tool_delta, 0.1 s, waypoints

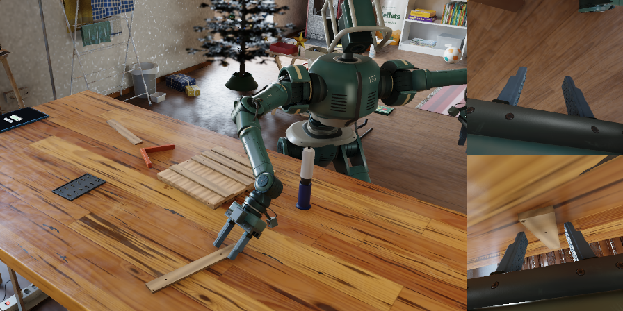R -6 814 1037, -56 71 -43, 61 -1 -79, 56. L 807 697 1469, -1 100 0, 1 0 100, 54. Base. Camera 1592, 1 45 89, 100 -2 0

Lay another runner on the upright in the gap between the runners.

R500500500500500500462 L500500500501501500500 B500500500
